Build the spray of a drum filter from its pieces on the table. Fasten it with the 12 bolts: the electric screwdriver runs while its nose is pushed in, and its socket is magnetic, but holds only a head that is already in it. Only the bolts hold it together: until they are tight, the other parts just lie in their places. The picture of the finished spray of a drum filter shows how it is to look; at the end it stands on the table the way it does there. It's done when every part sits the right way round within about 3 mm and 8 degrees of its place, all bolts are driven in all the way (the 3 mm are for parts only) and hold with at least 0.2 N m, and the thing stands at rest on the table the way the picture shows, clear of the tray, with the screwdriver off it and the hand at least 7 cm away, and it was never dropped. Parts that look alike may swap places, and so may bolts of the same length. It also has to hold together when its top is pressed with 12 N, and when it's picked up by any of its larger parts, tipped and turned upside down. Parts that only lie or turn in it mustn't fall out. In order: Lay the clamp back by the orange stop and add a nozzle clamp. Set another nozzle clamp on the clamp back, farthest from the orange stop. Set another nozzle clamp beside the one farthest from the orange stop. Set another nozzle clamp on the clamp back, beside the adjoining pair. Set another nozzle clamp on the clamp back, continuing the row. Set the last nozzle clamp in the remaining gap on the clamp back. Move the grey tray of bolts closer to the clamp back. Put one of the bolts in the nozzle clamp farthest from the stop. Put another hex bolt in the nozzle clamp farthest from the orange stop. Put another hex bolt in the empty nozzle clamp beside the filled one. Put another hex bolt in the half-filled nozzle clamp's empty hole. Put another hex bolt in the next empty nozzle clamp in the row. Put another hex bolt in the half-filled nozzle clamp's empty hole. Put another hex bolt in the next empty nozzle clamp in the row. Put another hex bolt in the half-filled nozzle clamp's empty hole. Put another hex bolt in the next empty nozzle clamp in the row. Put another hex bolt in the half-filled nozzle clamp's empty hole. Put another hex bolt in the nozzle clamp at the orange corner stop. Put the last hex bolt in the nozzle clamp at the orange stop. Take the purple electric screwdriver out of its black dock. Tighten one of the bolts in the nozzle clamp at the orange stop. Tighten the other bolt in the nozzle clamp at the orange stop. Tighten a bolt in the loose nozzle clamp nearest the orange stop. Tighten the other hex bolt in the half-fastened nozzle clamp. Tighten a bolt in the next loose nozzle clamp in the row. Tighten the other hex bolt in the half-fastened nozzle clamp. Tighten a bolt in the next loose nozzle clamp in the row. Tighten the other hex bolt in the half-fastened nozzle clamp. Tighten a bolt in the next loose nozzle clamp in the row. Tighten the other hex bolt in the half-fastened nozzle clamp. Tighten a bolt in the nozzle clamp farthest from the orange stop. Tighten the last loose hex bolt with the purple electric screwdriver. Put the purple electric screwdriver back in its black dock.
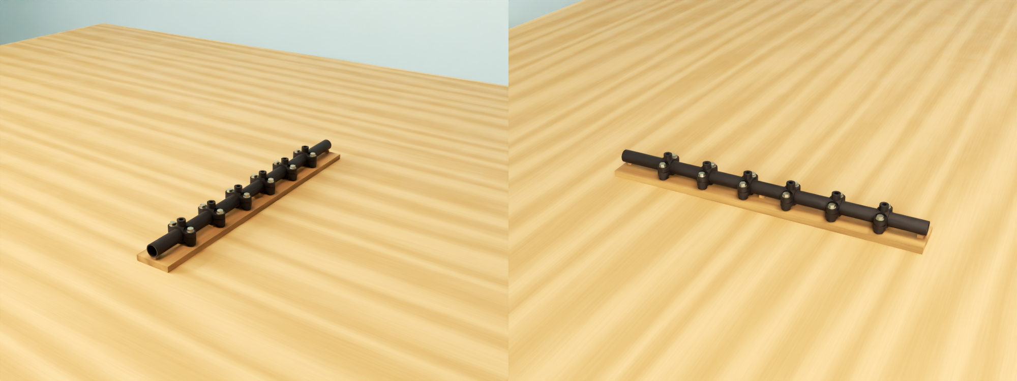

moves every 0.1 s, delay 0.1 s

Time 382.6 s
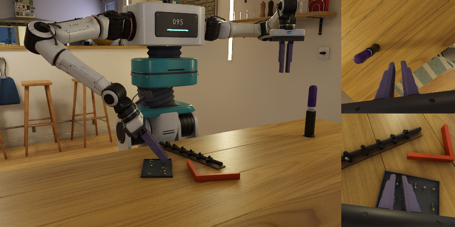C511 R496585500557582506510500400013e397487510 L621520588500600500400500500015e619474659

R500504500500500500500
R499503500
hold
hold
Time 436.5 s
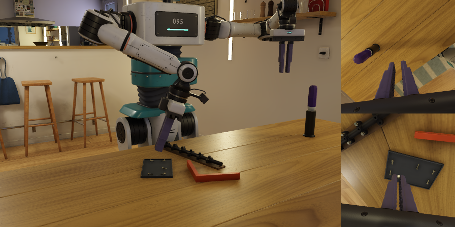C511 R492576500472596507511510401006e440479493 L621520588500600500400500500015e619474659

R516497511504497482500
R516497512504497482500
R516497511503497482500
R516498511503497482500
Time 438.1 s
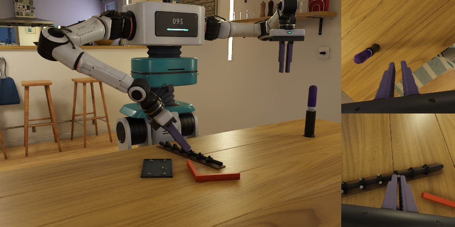C511 R515581515558579520533500406006e409492504 L621520588500600500400500500015e619474659

R500501500
hold
hold
hold
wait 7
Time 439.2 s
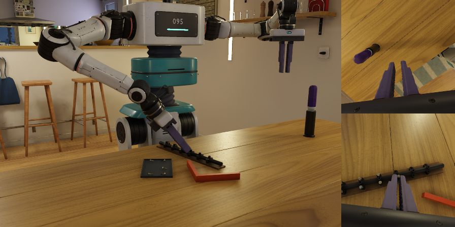C511 R515581515558579520533500406006e409492504 L621520588500600500400500500015e619474659

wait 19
R499500500
R499501500
R499503500
R500503500
R500502500
R500502500
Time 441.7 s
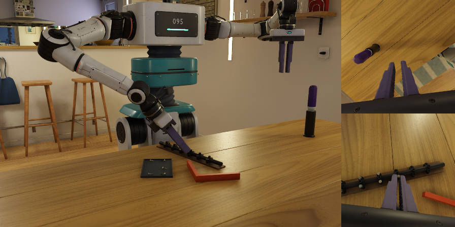C511 R515582515558579520533500406006e409492504 L621520588500600500400500500015e619474659

R500502500
R500502500
hold
R500501500
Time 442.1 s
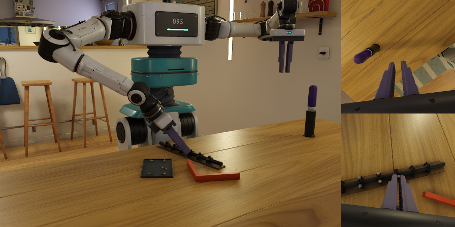C511 R514583515558579520533500406006e409493504 L621520588500600500400500500015e619474659

hold
hold
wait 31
R500501500
R500502500500500500514
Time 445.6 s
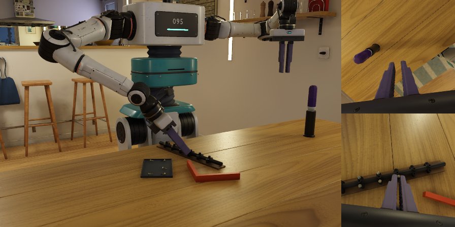C511 R514583515558579520533500406006e409493504 L621520588500600500400500500015e619474659

R500502500500500500504
hold
hold
hold
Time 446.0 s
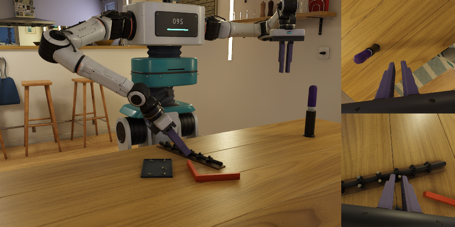C511 R514583515558579520533500406010e410493504 L621520588500600500400500500015e619474659

hold
hold
R499495500
R496489498500501500503e495491499
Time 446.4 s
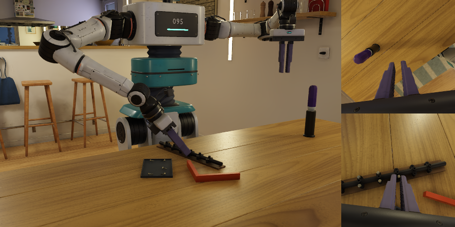C511 R514583515558579520533500406010e409493504 L621520588500600500400500500015e619474659

R490482490500505501500
R484476481500509502500
R478480470500513502500
R474489461500516502500
